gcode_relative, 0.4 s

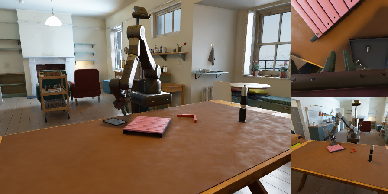R 285 -357 60, -19 37 -91, 12 -91 -40, 19. Base. Camera 1463 -921 415, -84 51 -19, 52 85 -1

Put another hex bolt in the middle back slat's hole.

G91 G1 X-11.4 Y-37.0 Z-7.4 A-7.8 B24.5 C-15.3 S19.0
